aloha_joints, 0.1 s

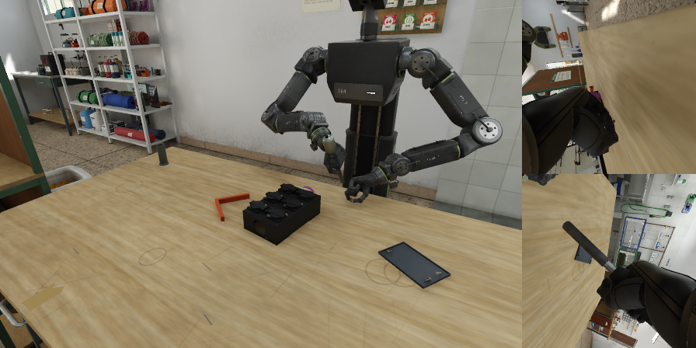R joints 44 18 -60 98 37 -43 -55, 555 91 187, 80 17 -57, -21 98 -1, 0, tips 30 53 86, 17 30 59, 4 26 62, -7 23 59, -18 23 58. L joints 2 48 -48 114 24 -18 -55, 409 114 21, 77 -5 -64, 6 100 0, 0, tips 15 -35 89, 16 -46 91, 6 -37 56, -8 -35 50, -18 -34 45. Torso joints 751. Base. Camera 1338 426 577, -72 -55 -42, -59 81 -5
[0.032, 0.839, -0.840, 1.986, 0.426, -0.312, -0.958, 0.00, 0.015, -0.035, 0.089, 0.016, -0.046, 0.091, 0.006, -0.037, 0.056, -0.008, -0.035, 0.050, -0.018, -0.034, 0.045, 0.775, 0.308, -1.056, 1.711, 0.637, -0.744, -0.966, 0.00, 0.030, 0.053, 0.086, 0.017, 0.030, 0.059, 0.004, 0.026, 0.062, -0.007, 0.023, 0.059, -0.018, 0.023, 0.058, 0.751, 0.000, 0.000, 0.000]

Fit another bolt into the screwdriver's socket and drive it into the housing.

[-0.149, 0.667, -0.684, 1.945, 0.181, -0.263, -0.971, 0.01, 0.015, -0.035, 0.089, 0.016, -0.044, 0.089, 0.006, -0.037, 0.056, -0.008, -0.035, 0.050, -0.018, -0.034, 0.046, 0.759, 0.305, -1.093, 1.657, 0.711, -0.688, -1.012, 0.00, 0.029, 0.055, 0.085, 0.017, 0.037, 0.046, 0.005, 0.040, 0.049, -0.010, 0.038, 0.045, -0.019, 0.034, 0.036, 0.752, 0.000, 0.000, 0.000]
